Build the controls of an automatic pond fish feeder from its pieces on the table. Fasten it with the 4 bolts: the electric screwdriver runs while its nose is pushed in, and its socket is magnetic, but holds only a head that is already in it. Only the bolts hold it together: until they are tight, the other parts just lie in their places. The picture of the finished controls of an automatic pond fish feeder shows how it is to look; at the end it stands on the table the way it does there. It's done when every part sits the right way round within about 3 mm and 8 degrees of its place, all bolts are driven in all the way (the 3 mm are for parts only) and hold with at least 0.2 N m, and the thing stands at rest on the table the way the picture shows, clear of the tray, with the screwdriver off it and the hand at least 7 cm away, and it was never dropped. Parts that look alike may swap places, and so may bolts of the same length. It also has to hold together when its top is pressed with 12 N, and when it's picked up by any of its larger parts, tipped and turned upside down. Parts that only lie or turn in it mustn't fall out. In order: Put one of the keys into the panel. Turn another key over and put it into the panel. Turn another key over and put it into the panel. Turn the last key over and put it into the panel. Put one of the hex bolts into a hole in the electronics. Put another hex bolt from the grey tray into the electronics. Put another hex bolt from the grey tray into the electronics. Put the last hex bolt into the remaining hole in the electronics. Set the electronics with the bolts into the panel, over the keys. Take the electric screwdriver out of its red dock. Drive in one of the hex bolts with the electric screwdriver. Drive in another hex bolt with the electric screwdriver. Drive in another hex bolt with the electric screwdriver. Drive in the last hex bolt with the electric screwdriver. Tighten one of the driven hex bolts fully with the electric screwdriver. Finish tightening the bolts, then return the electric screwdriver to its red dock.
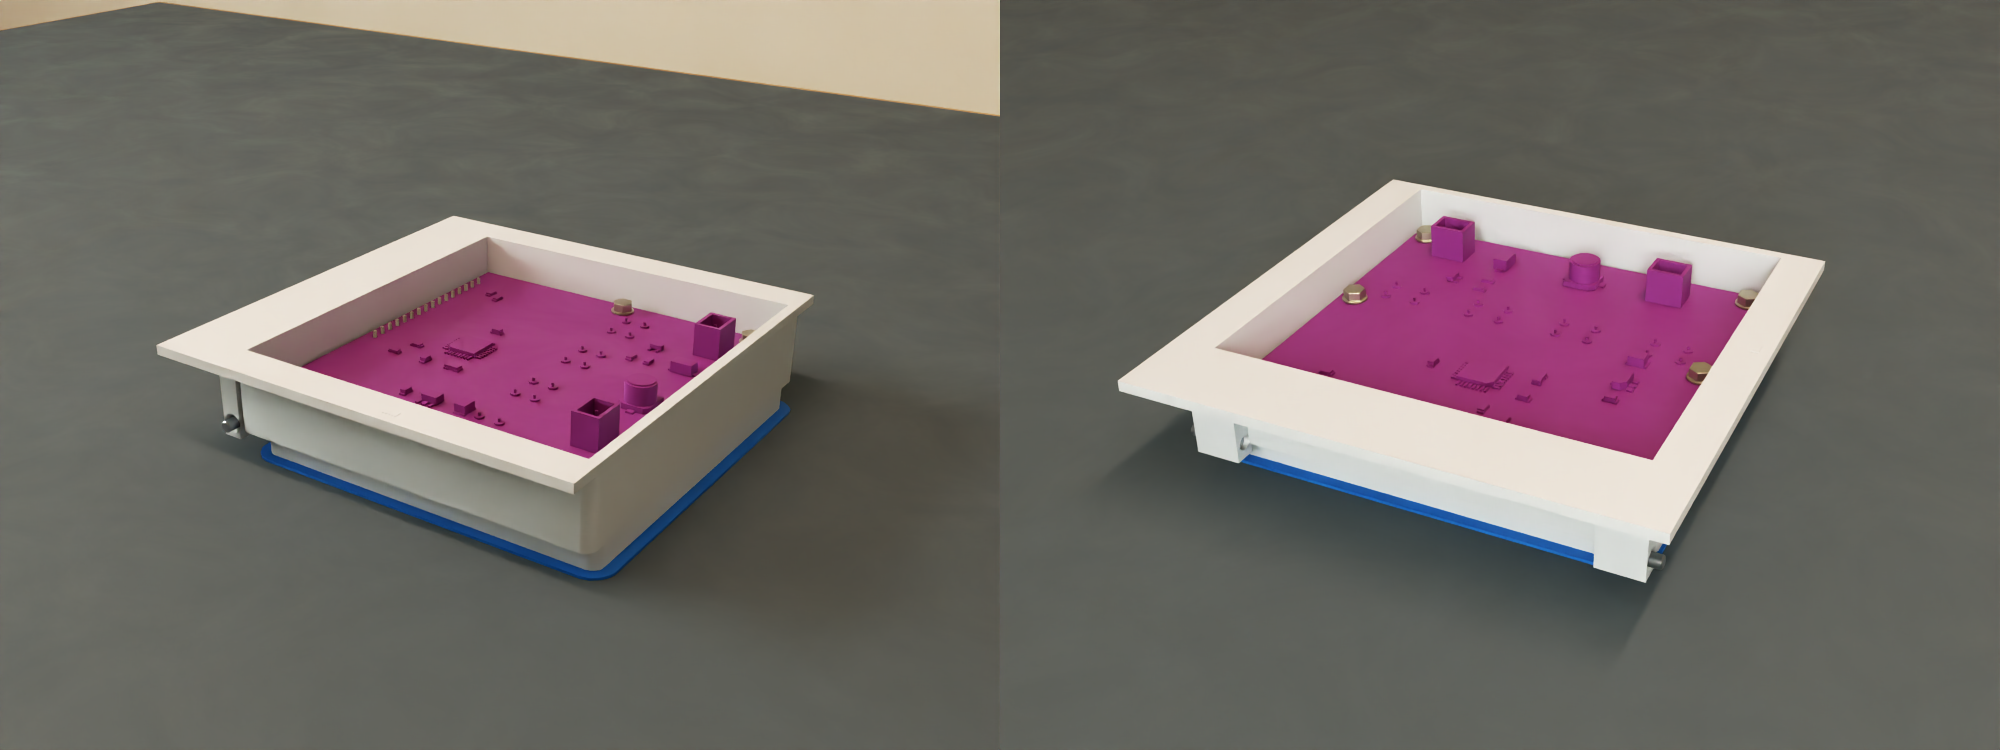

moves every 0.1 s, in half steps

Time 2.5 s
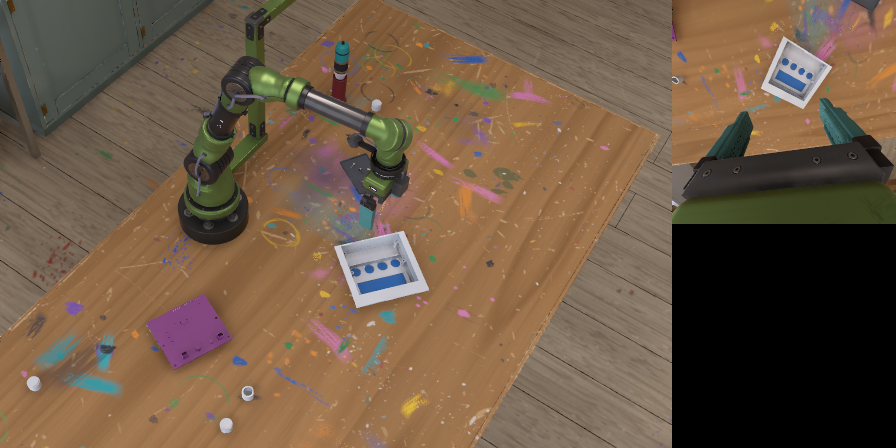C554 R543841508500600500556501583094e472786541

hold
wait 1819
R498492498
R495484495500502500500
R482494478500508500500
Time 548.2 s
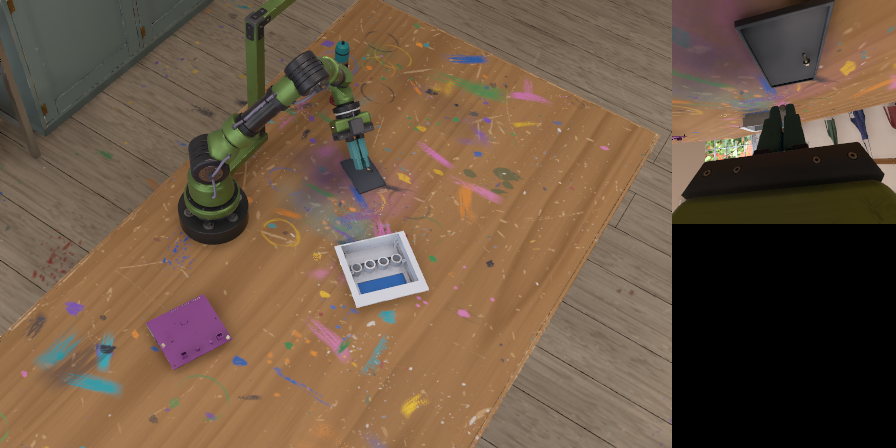C554 R540897580531570435590500543009e501803565

R508486396517498507500
R506494393517498509500
R500498392519498510500
R494500395519498508500
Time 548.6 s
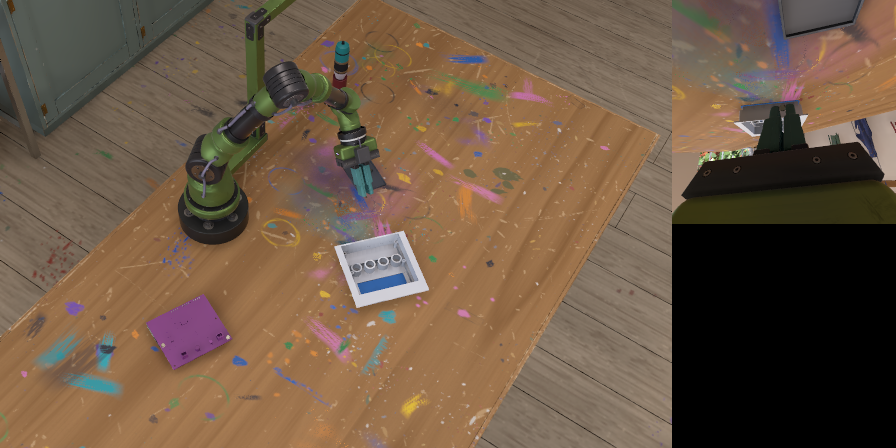C554 R541895557527580446589500545009e490793546

R493502397519498508500e438474443
R491502400519496508500
R485502399519498510500
R478500400519498510500
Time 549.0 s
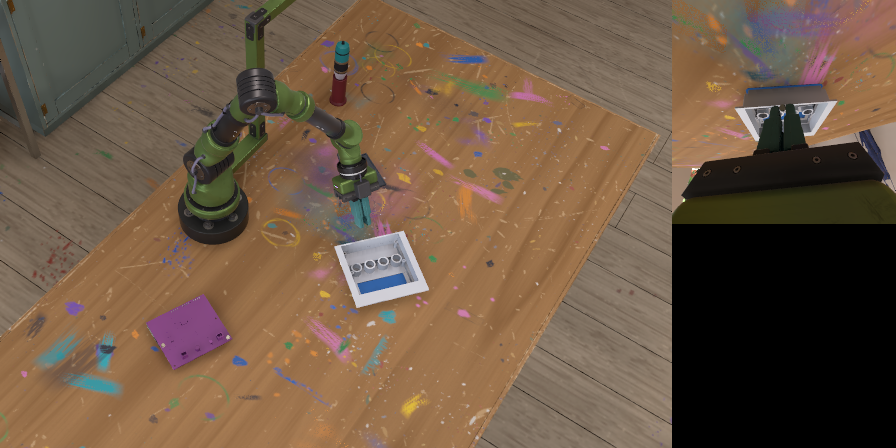C554 R539895535523588459589499547009e477788536

R475500399519498510500
R469498398519498510500e450496464
R464496401519498510500
R457498406517496507500
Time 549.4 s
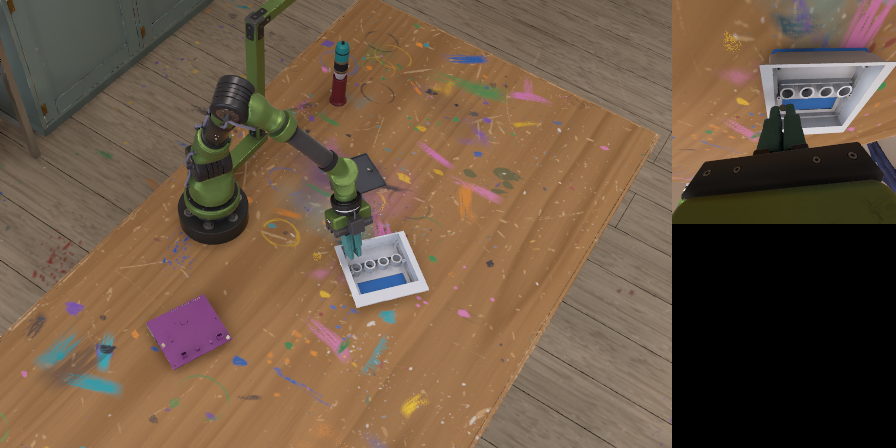C554 R532895513516595472588499548009e466787528

R454498410517496509500
R448498413519498510500e455514449
R439498413519498510500
R431500415517496509500e466508473
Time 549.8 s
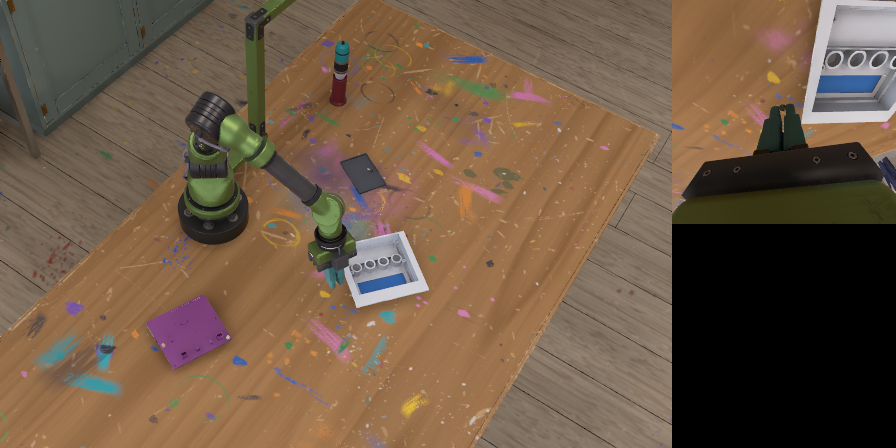C554 R521894494511598486587497549009e456790518

R425502423516496511500e482504488
R422502430516496511500e489504492
R419500436517496509500e492504490
R418496441517496509500e496506489
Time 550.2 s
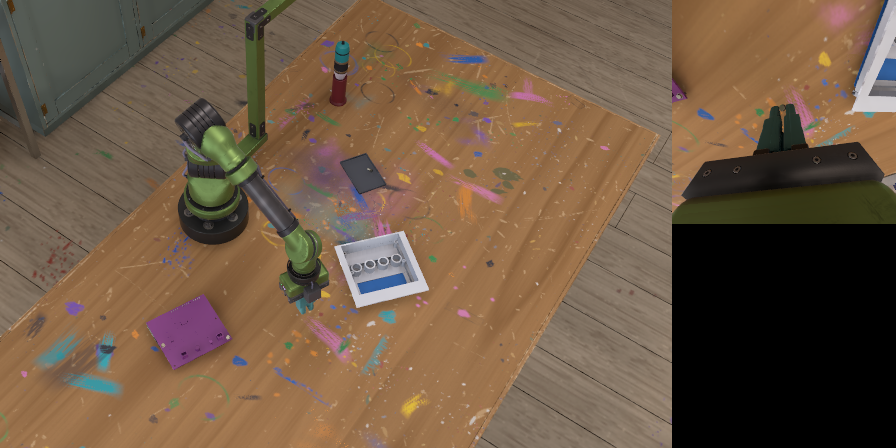C554 R504895478503600499586497551009e453790516

R417496443518498512500e501508486
R413498447518496512500e505510483
R407500452517496509500e508510481
R405500455517496509500e508512479
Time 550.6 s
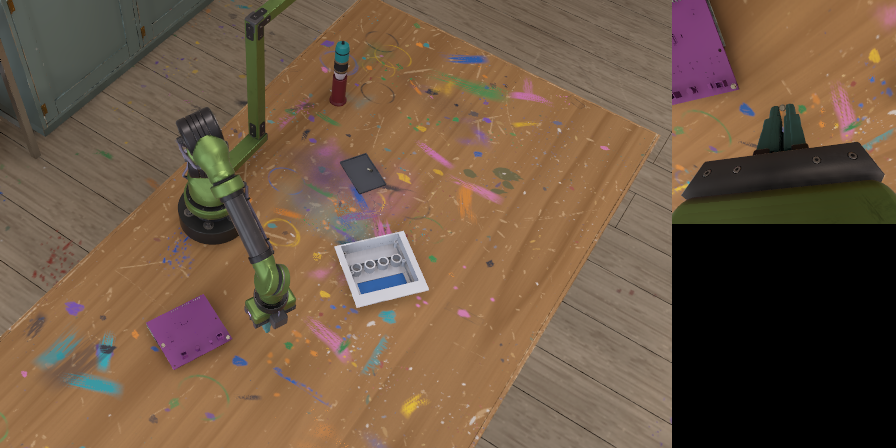C554 R485894466496599513585497552009e453792512

R405500455516496511500
R404502457516496511500e501524465
R402504459516498511500
R408504462514498511500e495530460
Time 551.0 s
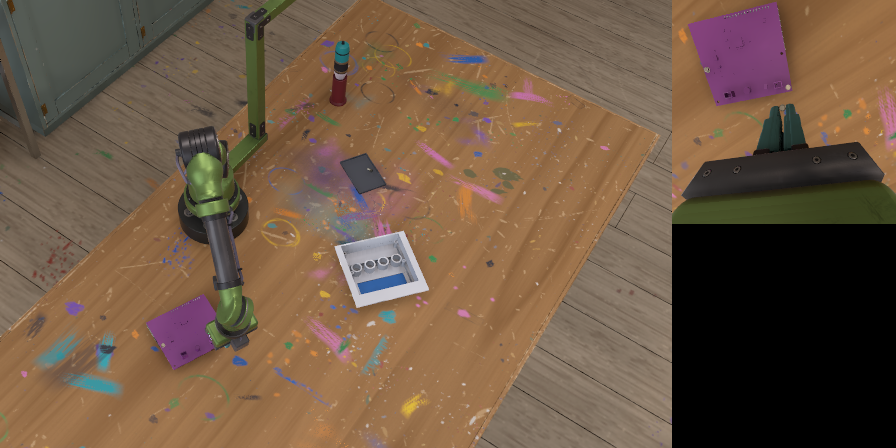C554 R464894457488596525584497554009e453797505

R409508466515498509500e499532461
R414514469515496509500
R422518473513498509500
R437526478509498508500e501538464
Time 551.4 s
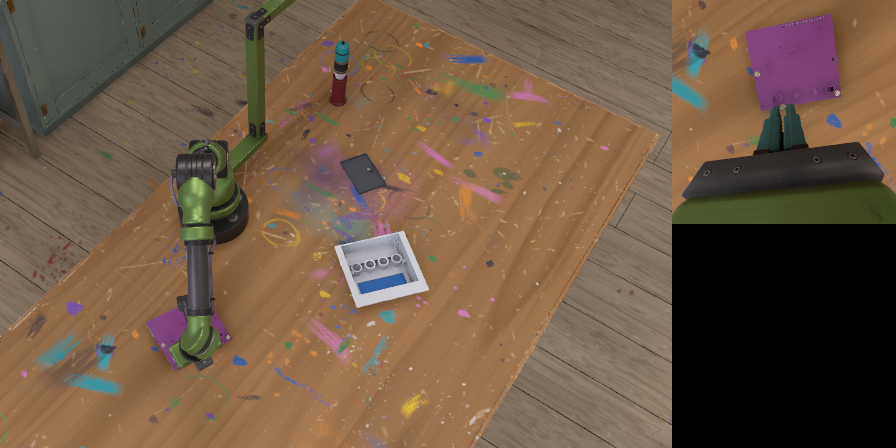C554 R445897450481592536584496554009e451805496

R458536484507498505500
R478536490
R489528494
R499518496
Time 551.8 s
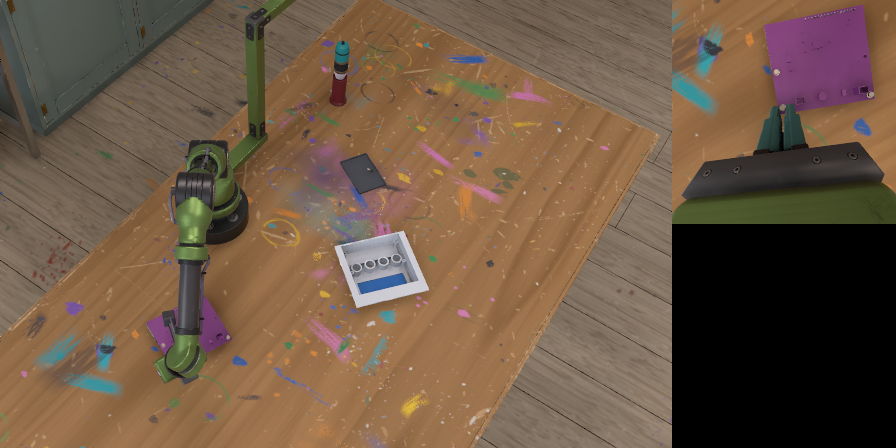C554 R439904447479590539583496555009e452811491

hold
R500502498
R500502500
hold
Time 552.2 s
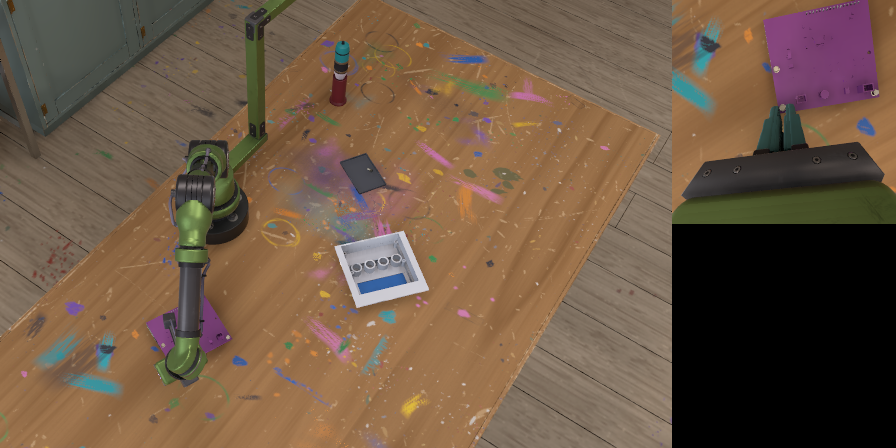C554 R439905447479590538583496555009e452812491

hold
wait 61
R500502500502500500500
R500504498504500499500
R500504498504500499500
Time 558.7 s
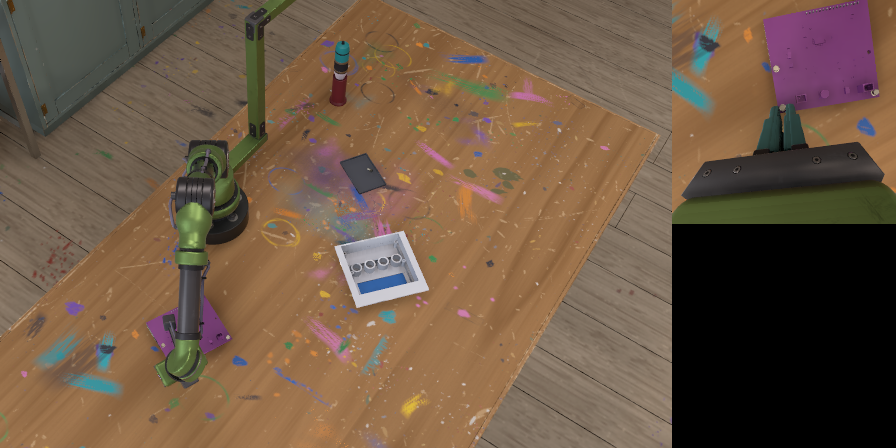C554 R439906447479589540583495555009e452813490

R500504500
R500502498
R500504498498500498500
R500504498494500497500
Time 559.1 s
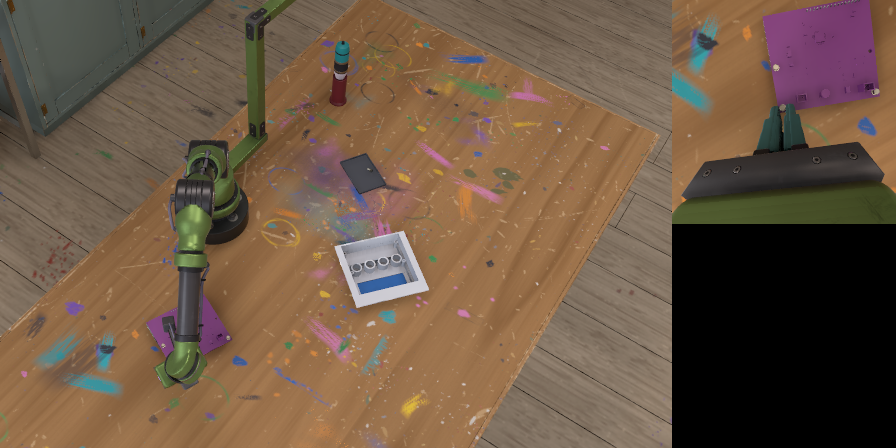C554 R439907447480590540583494555009e451814489

R500502498493500497500
R502500498497500495500e503496505
R502500500503500494500
R502500500507500497500e509510494
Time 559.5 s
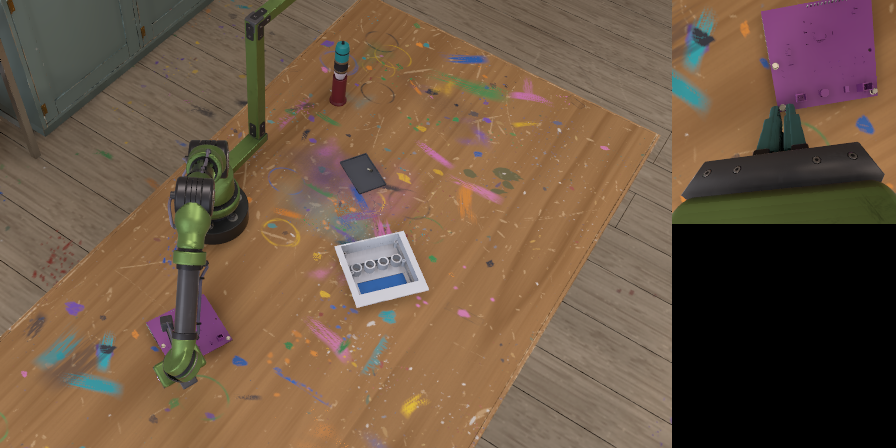C554 R439907447483591539583492555009e451813490

R500500502508500502500
R498498502505500505500
R496500501503500507500
R498500500501500506500
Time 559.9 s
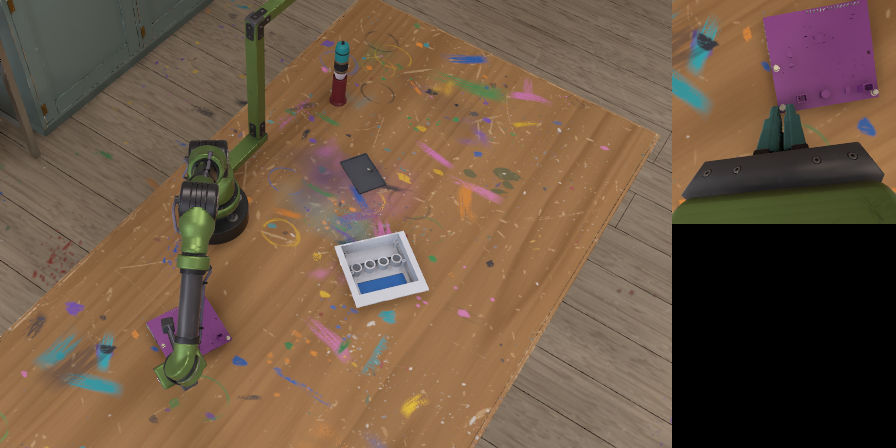C554 R439906447480589542583493555009e453815489

R498500500497500507500
R498500498493500505500
R498500498494500501500
R500500498494500499500
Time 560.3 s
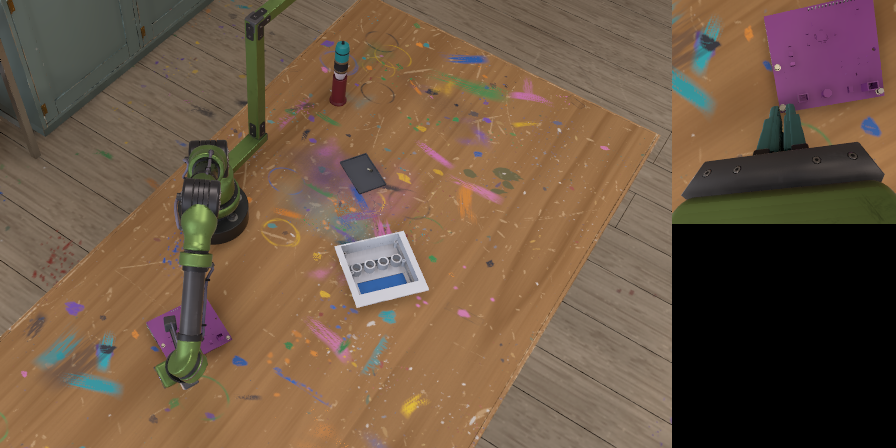C554 R439906446478590538584497555009e454813490

R502500498494500497500
R502500498497500493500
R502500498499500494500
R502500500503500496500
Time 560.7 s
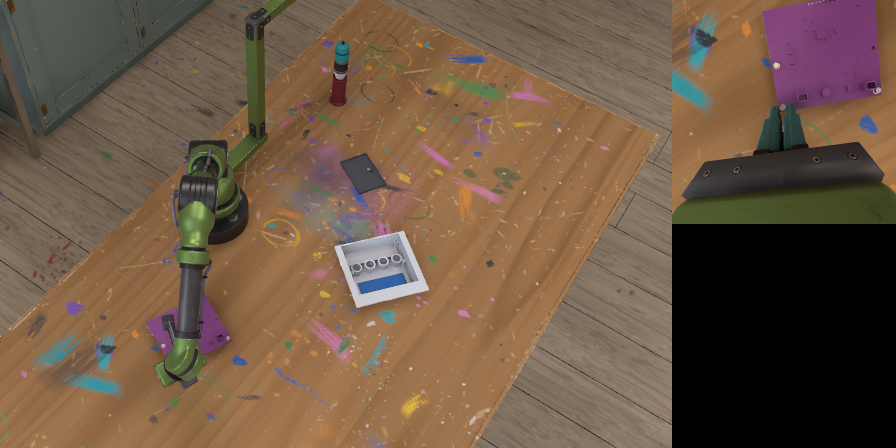C554 R439906446481591537583495555009e453812490

R500500502506500501500
R497500504507500503500
hold
hold
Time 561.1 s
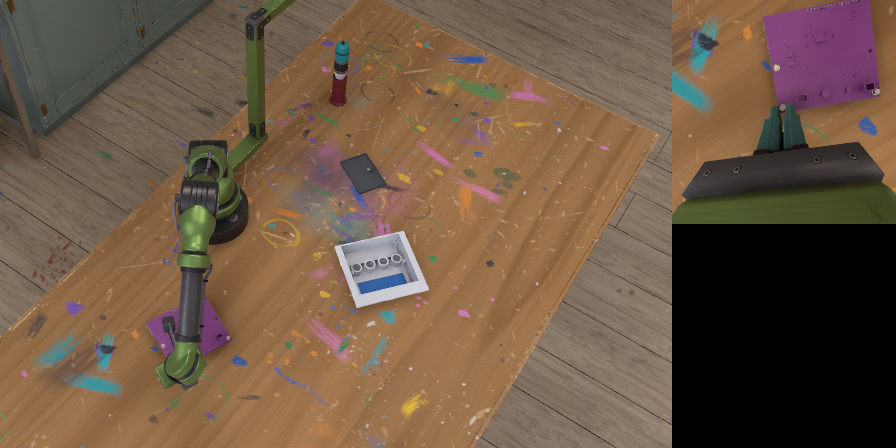C554 R439906447480589540584494555009e453814489

hold
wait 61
R500498500
R500496500
R500496500
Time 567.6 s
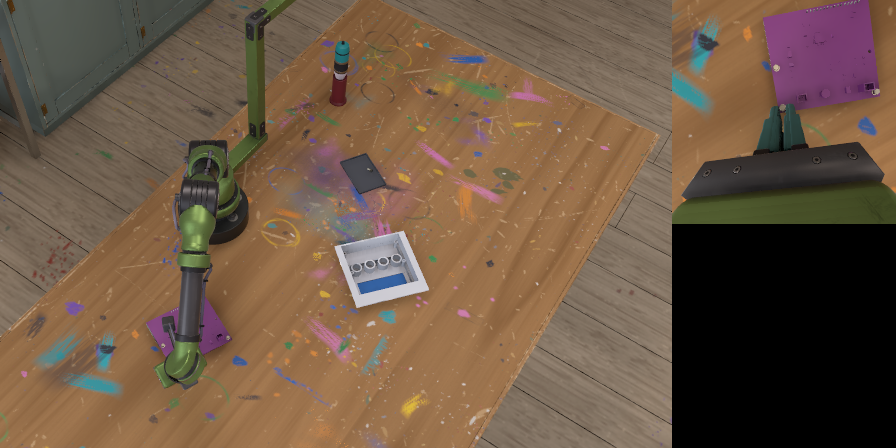C554 R439906447480589540584494555009e454814489

hold
hold
R500502500
hold
R502504500496500499500
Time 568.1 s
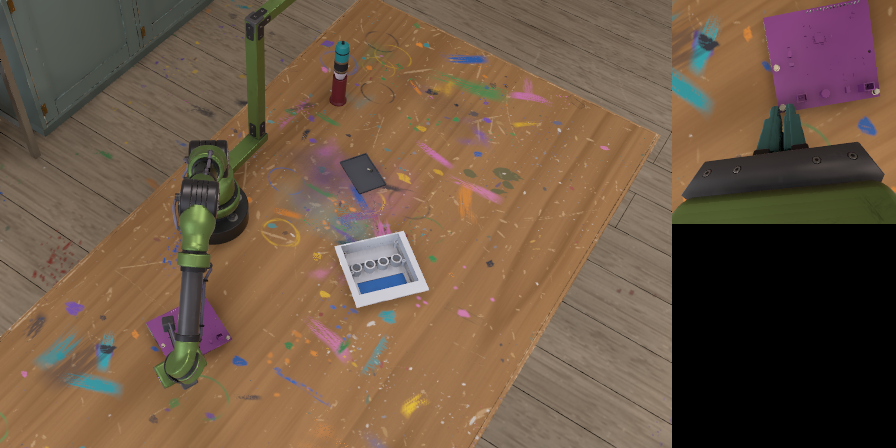C554 R439906447480589540584495555009e454814489

R502504498494500497500
R500502498495500495500
R500500500499500496500
R500498502503500496500
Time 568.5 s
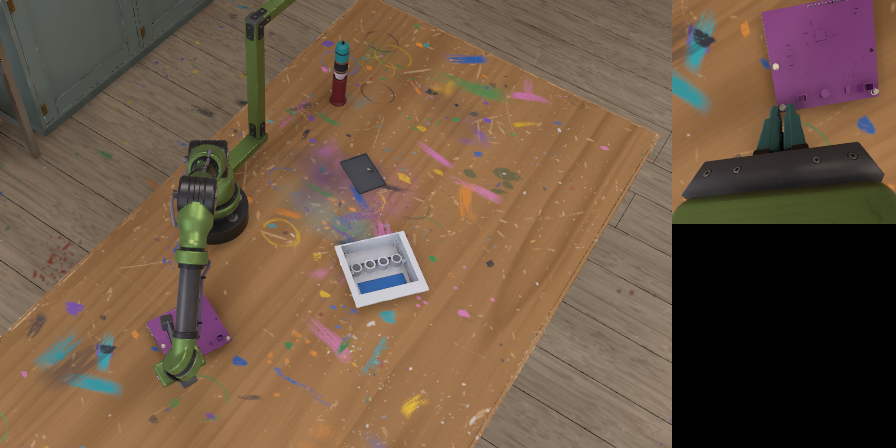C554 R439906447483591538583493555009e453812490

R500500502506500499500
R500500502508500502500
R500500500505498505500
R498500500503498507500
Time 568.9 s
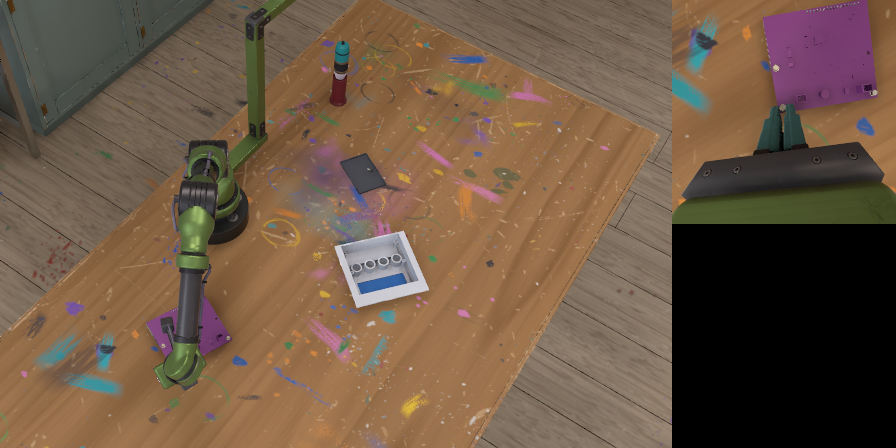C554 R439906447480589541583493555009e453814489

R498502500498500508500
R498502500497502507500
R498500500495500503500
R498500498494500501500
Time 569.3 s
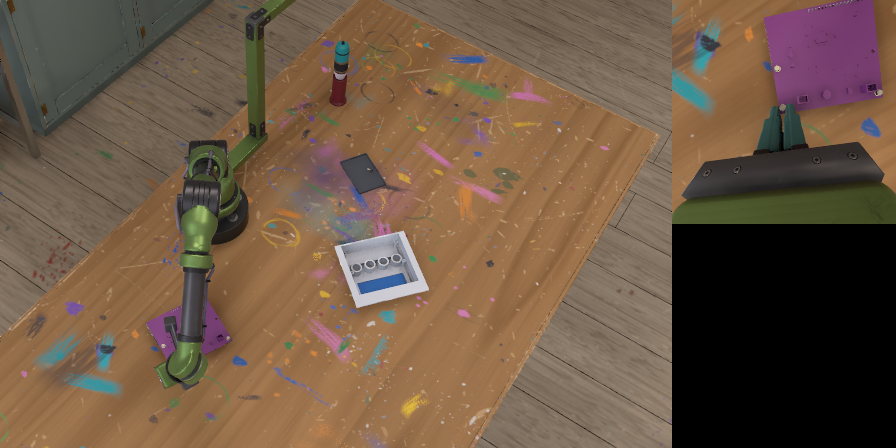C554 R439907447477589539584497555009e454814489

R500500498493500497500
R504502499495500495500
R504502501497500493500
R502500500501500494500
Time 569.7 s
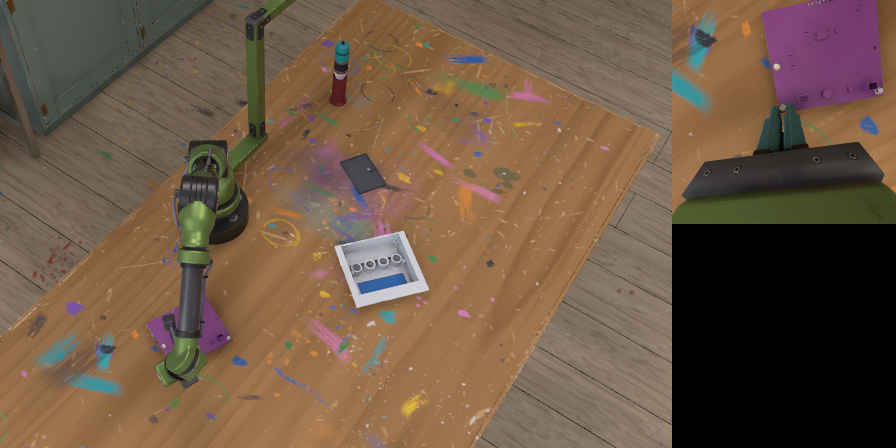C554 R439907446481591536583496555009e453812490

R500500502504500499500
R500500502507500503500
R498500502
R498500502504500503500
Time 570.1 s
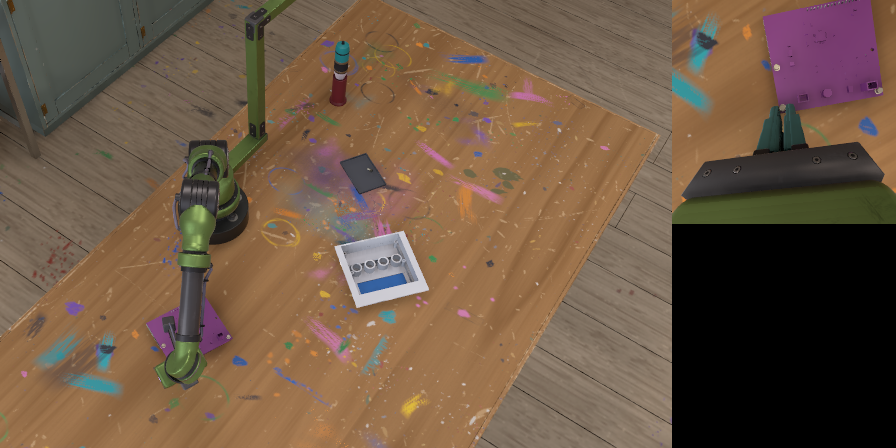C554 R439907447480589540583495555009e454814489

hold
hold
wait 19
R500502500
hold
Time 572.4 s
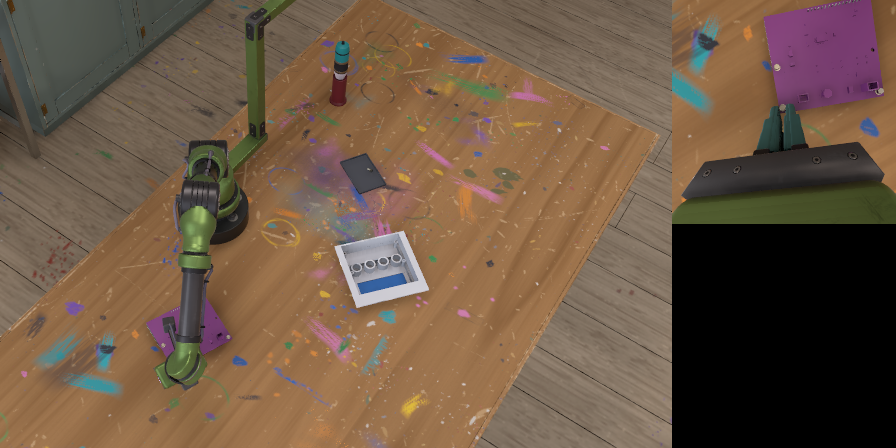C554 R439907447479589540583495555009e454814489

R500502500500500500507
hold
hold
hold
hold
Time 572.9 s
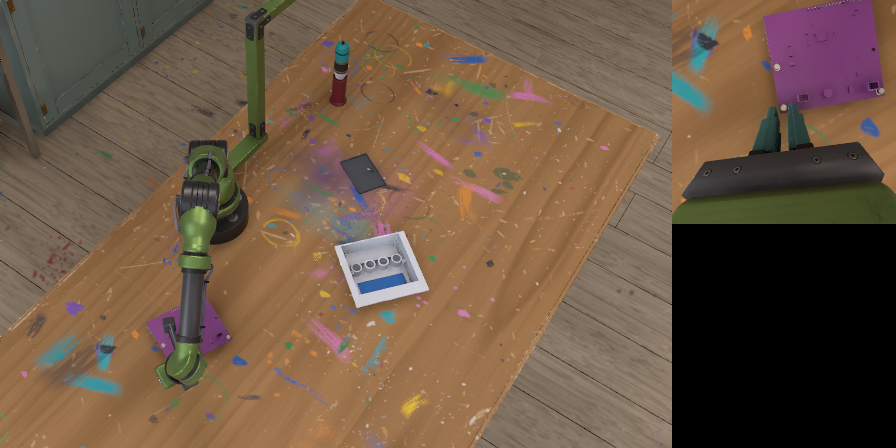C554 R439907447479589540583495555016e454814489

hold
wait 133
R500496500
R500486500
R510474502500498500506
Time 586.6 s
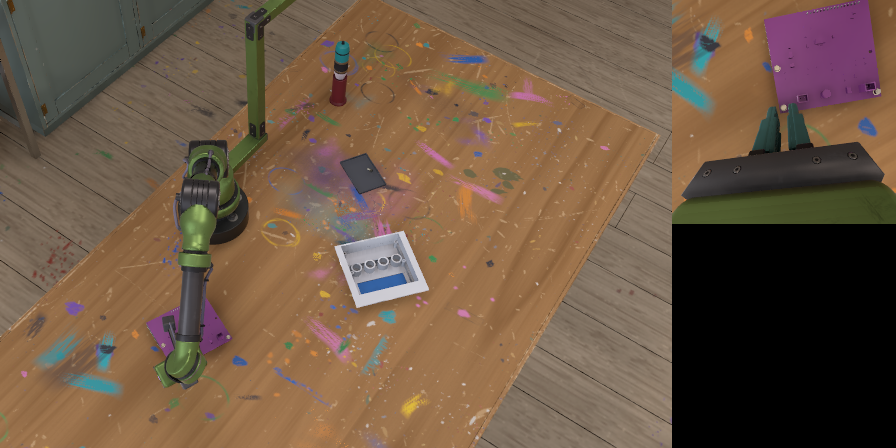C554 R439905447479589540583495555016e454814489

R533464508498492498500
R556464517496486497500
R573476524496480497500
R583490526496478497500
